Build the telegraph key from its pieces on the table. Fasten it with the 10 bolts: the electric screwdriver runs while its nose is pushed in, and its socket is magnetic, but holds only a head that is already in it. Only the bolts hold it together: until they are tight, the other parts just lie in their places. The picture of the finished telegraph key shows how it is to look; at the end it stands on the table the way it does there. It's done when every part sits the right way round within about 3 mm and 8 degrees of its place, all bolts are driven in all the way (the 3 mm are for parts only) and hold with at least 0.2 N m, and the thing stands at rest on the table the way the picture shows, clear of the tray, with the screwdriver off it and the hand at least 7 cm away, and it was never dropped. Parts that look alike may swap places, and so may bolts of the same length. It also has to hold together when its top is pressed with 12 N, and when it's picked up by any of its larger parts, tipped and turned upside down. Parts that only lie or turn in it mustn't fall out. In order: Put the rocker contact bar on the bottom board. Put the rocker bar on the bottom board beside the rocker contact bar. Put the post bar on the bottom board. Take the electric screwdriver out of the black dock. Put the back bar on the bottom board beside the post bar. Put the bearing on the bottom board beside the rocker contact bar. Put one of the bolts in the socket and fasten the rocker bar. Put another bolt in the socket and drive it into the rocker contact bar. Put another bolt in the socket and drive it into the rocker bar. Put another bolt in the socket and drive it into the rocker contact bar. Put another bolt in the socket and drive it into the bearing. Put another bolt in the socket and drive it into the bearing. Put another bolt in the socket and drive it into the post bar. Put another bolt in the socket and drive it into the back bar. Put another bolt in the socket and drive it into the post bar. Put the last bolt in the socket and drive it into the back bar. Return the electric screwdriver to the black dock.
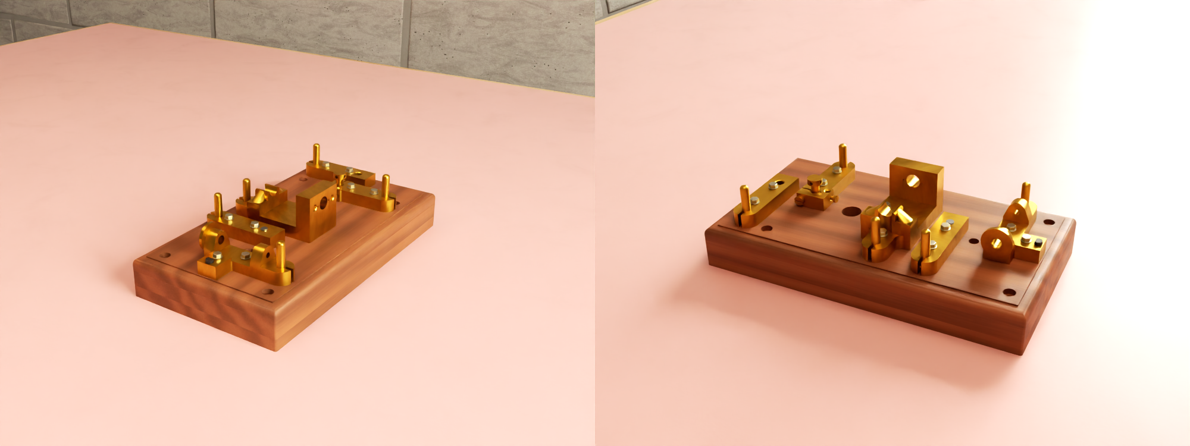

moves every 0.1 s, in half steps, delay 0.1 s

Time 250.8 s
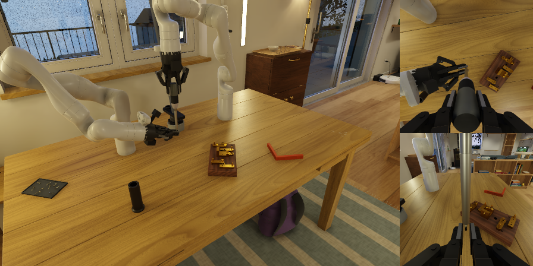C529 R471627490579527555557497418010e355544446 L473581490503600499587498549031e515519554

R499502498 L503500500
L504498502
R494500495 L512498506
R488498491 L520498510
R479500486498500501500 L537506522
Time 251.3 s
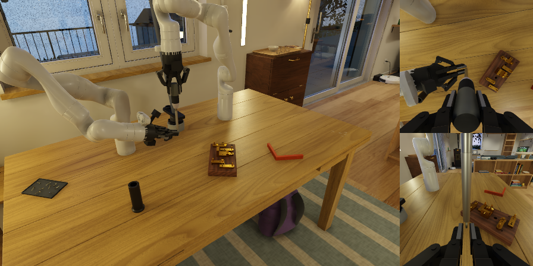C529 R470627489579527555558497418010e354544447 L474581491503600499587497549031e516518554

R469500483498500501500 L554510534
R455502482496502505500 L573518545
R444506480493504511500e490452549 L585526551
R434510483489506516500 L590534551
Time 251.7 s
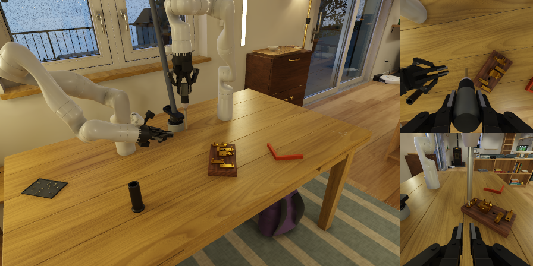C529 R463627486579530553557497418010e351540452 L485584497503600499587498549031e526510564

R422514485488508520500 L590536551
R417516484487508523500 L590536551
R415516482487508525500 L591534548
R414518481485510527500 L587534544
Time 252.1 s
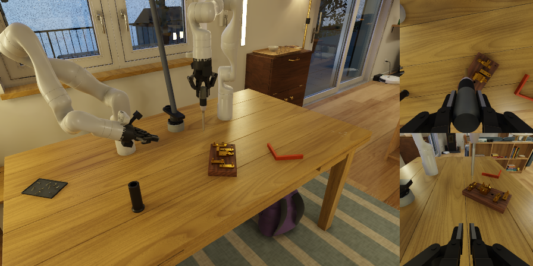C529 R447630482577544545552497415010e349526468 L505593508503600499587498549031e537502579

R411520480485510529500 L580534541
R409520477485510529500 L564536534
R404516471486510528500 L544540527
R402516465488510530500 L525542516
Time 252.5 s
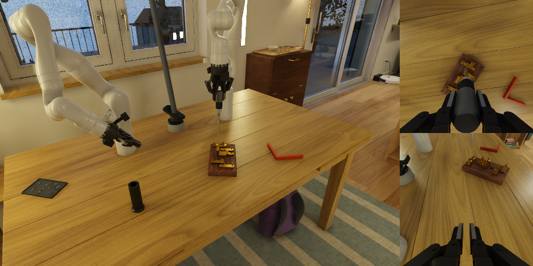C529 R429634478570563534545497411010e354514486 L522601517503600499587498549031e542499589

R401516460488510530500 L513542507
R401516460489510529500 L507534502
R398516463491510530500 L504528502
R397514466489510531500 L500516500
